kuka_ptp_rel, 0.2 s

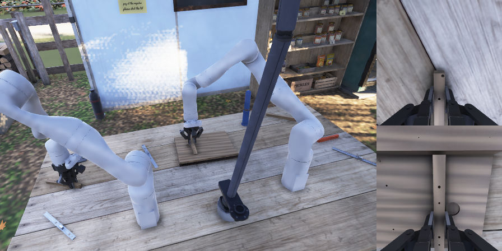R joints 21 56 -43 85 43 56 101, 453 40 805, 0 -1 -100, 7 100 0, 18. L joints -75 46 -36 110 43 39 128, 329 658 788, 0 0 -100, -90 43 0, 18. Camera -545 268 1596, 81 -17 -56, -24 -97 -5

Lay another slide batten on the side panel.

R: GRIP(0.0)
L: PTP_REL {A1 -0.71, A2 -0.86, A3 -1.00, A4 -0.40, A5 -1.01, A6 1.33, A7 0.95}
L: GRIP(0.5)
